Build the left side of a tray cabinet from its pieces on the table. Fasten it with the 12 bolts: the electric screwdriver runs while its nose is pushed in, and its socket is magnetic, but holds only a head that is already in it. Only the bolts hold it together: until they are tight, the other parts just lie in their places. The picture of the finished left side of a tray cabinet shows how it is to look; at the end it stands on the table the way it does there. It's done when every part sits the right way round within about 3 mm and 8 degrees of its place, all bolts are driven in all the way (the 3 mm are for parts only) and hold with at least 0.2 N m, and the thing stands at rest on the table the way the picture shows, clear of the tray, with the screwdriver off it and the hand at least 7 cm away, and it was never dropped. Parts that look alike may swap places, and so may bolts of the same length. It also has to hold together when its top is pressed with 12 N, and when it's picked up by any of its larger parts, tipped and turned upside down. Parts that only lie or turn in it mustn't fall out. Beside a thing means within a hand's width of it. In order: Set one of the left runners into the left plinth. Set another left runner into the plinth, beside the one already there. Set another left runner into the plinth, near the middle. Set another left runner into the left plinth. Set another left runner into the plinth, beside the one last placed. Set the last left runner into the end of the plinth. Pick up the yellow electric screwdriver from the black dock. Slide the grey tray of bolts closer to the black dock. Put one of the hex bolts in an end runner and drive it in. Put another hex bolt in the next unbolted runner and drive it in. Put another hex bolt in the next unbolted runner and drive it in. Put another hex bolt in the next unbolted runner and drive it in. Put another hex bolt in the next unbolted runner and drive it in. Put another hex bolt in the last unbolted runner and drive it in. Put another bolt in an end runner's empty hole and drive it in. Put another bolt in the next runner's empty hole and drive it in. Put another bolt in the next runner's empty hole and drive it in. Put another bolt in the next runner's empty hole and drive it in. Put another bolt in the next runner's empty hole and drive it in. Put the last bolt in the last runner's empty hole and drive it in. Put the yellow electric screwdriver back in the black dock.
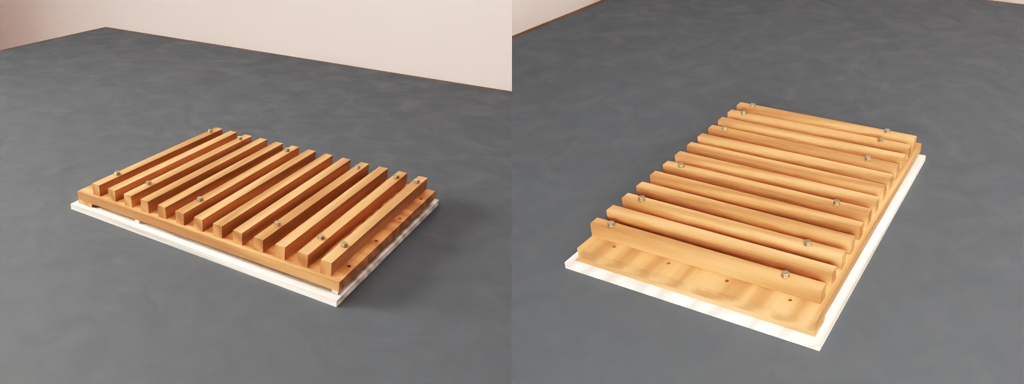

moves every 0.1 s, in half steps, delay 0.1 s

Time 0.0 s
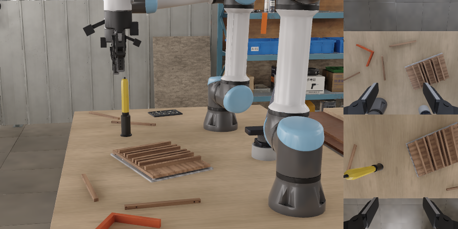C514 R451571695500600500515500401085 L467554585500600501485499599085

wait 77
L498504500
L496514501500500502500
L490530500499500504460
L482548500499500506460
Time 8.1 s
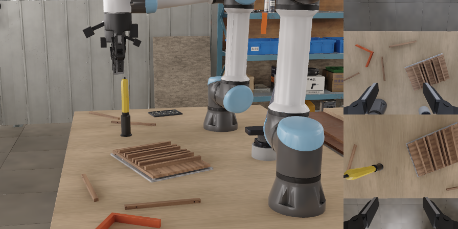C514 R451571695500600500515500401085 L466556585499600501485499599085

L476570501499500506460
L470586502500500508482
L466596505498500511500
L464600503498500513500
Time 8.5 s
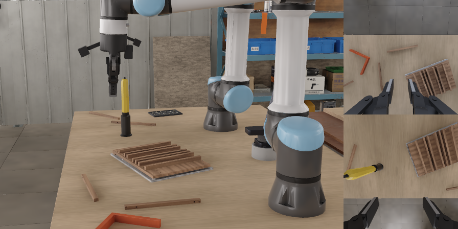C514 R451571695500600500515500401085 L460572585494600500485499599030

L466598503499500515500
L468600504499500515500
L468600504498502513500
L468602504498502513500
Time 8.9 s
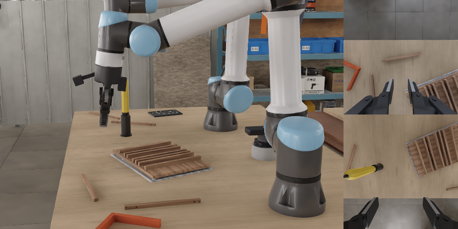C514 R451571695500600500515500401085 L453593586486599499486499599030

L466604505498500513500
L464600503498500513500
L466590503498500513500
L474580501498500513500
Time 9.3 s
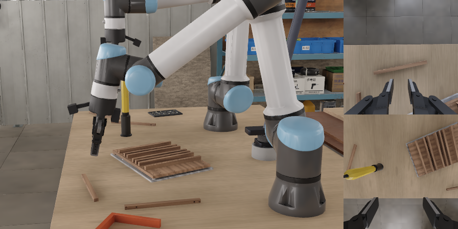C514 R451571695500600500515500401085 L446615586479598497486500599030

L480562502500500510500
L486544503
L492524502499500504500
hold
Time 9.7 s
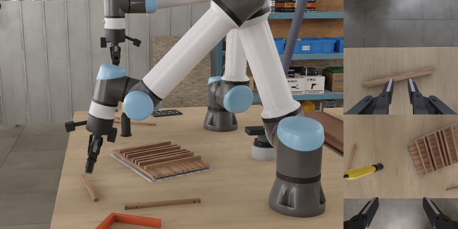C514 R451572695500600500515500401085 L442627587474596497486499599030

hold
hold
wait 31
L498500500500502500500
L496502503500508498500
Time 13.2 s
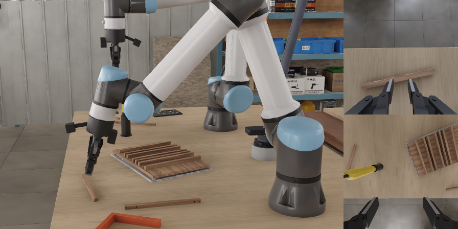C514 R451572695500600500515500401085 L442628587473596497487500599030

L497504507497516494503
L496504511493530493503
L492502514490542492503
L493502516489554488496
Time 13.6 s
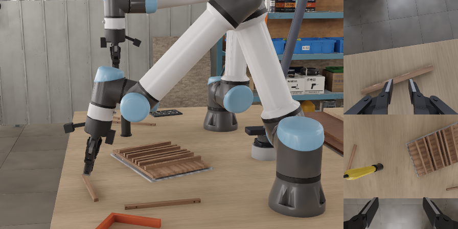C514 R451571695500600500515500401085 L441628588476597497504504600033

L493502518489560484500
L492504520491564483500
L492504520493566485500
L492504520495566487500
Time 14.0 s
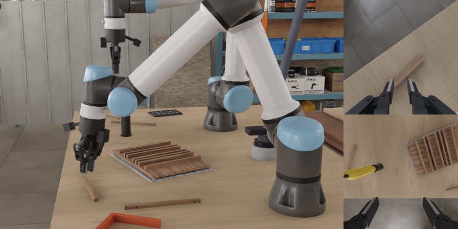C514 R451571695500600500515500401085 L439629593486599499549508587028

L492504522495564487500
L492508522497564486500
L491508518498556488500
L494512513500546490500
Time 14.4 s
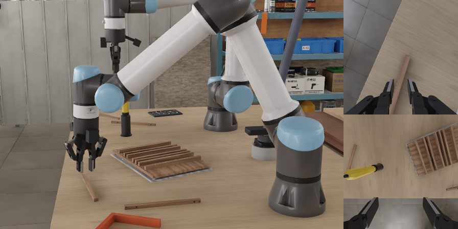C514 R451571695500600500515500401085 L437631597496600501584503553028

L496510511501534494500
L497512507501520496500
L498510502
L500506500500502500500
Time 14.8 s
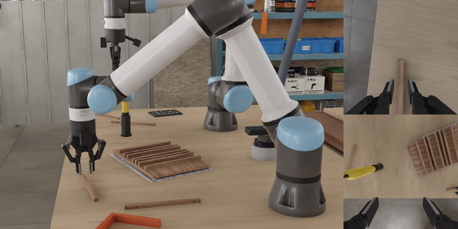C514 R451572695500600500515500401085 L436633599501600501594499534028

hold
hold
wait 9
L500504500
L500510498
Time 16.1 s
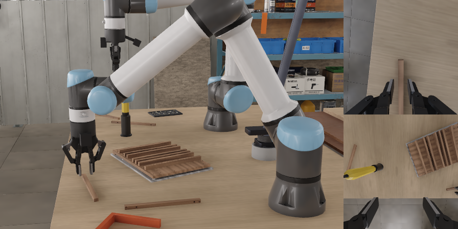C514 R451572695500600500515500401085 L436634599500600501594499533028

L502518500500498500500
L502522500
L502520500
L500514500
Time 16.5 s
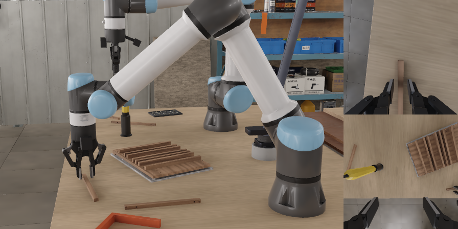C514 R451571695500600500515500401085 L437637599501600501594499534028

hold
hold
hold
hold
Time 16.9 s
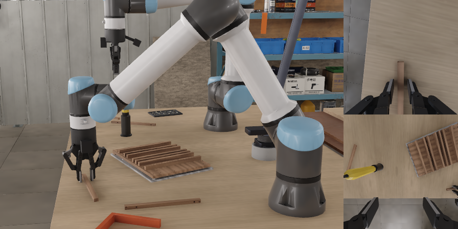C514 R451572695500600500515500401085 L437639599500600501594499534028

L500500500500500500471
hold
hold
hold
hold
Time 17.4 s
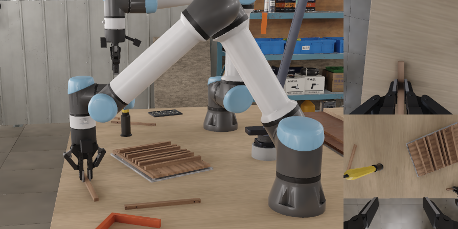C514 R451572695500600500515500401085 L437639599500600501594499534012

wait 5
L500500500
R501506494496500499500 L500492500
R502512487487500496485 L500484502
R502522477476502494500 L500470502500502500500
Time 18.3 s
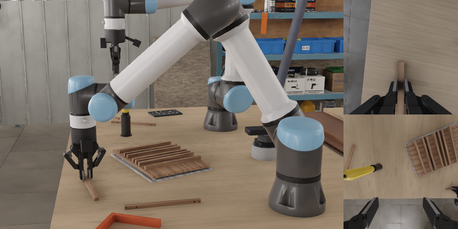C514 R451572694501600497515497401085 L437638599500600501594499534011

R502530467466502492500 L503460504502504500500
R503542455453502489500 L509450515506514501500
R506550446442502487500 L517448525513526502500
R505552444440502485500 L526450540517538505500
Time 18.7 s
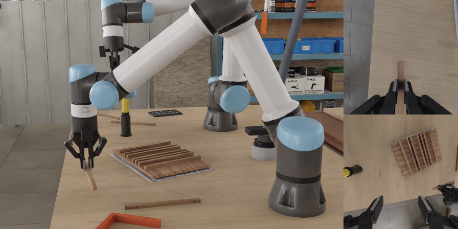C514 R452580686507595469512469406070 L438628602500600505596499526011

R505550444444502486500 L533458553522548506500
R506546450453502489500 L536462560526556509500
R507546454464502491500 L541462565529560511500
R505538464477502496500 L544460567527558515500
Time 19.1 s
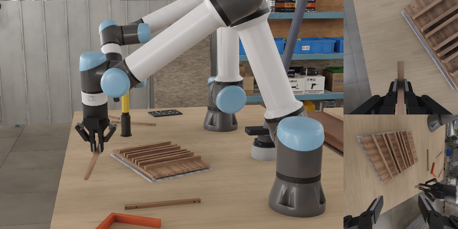C514 R453591675515577438507436423070 L445619613498598522599504489011

R504530471487502498500 L544460567528558519500
R504518479 L541460565529558523500
R504512487 L541460565529558525500
R503504493 L544458567528556529500
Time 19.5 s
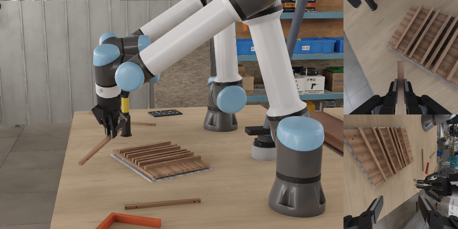C514 R454597669516571432505430428070 L455610628497591542584525451011

R502502498 L542460567527554531500
L542460567527552533500
L542460567528552537500
L536464560525544536500
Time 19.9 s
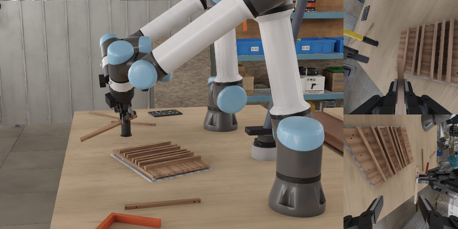C514 R454597668516571432505430429070 L464601642496580560550553432011

L531470553522536530500
L522476540517526523500
L515484524511516516500
L509492513506510509500
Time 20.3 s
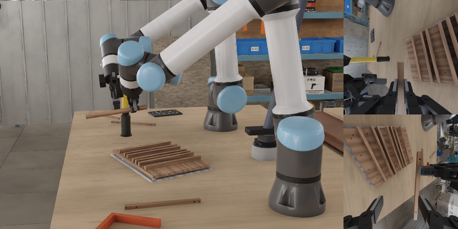C514 R454597668516571432505430429070 L470595652496571571520570431011

hold
hold
hold
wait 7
R500500498500500500460
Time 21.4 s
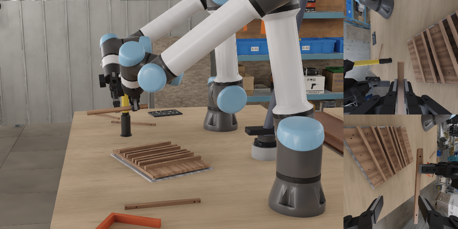C514 R454597668516571432505430429070 L471594653496569572516572432011

R500496492500500500460
R501492485500500500460
R503488475500500500484
R504486467
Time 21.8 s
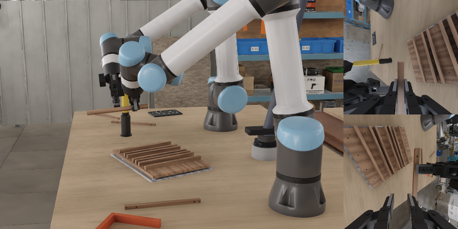C514 R455596666516571432505430429021 L471594653496569572516572432011

R505486462
R505488464500500498500
R505496473
R504506481
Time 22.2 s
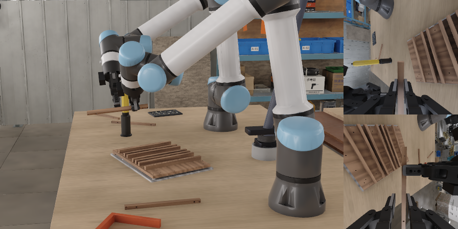C514 R456593658517571432505430428022 L471594653496569572516572432011

R503508485
R502506489
R501504496
hold
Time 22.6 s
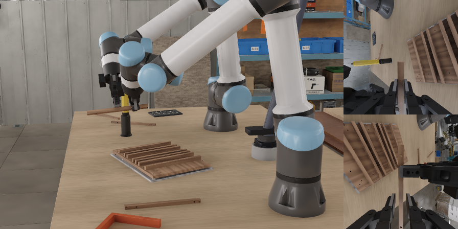C514 R456595655517571432505430429022 L471594653496569572516572432011

hold
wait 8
R500500500500500500477
hold
hold
